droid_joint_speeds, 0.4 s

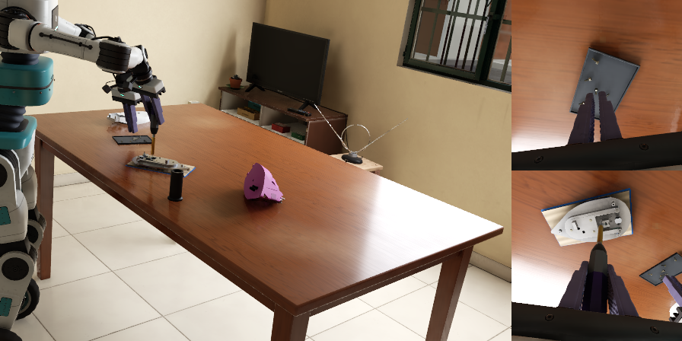R joints 85 27 -96 106 -115 62 -138, 490 6 171, 33 31 -89, -69 73 0, 29. L joints 55 58 -81 116 -130 79 -76, 420 278 52, 21 11 -97, -67 74 -6, 9. Torso joints 406. Base. Camera 335 -2084 726, 24 92 -32, 97 -21 12

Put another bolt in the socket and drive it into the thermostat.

[-0.01, 0.00, 0.00, 0.00, -0.01, 0.00, 0.00, 0.85, -0.01, -0.19, -0.11, 0.00, -0.34, 0.29, 0.24, 0.93, 0.000, 0.000, 0.000, 0.000]
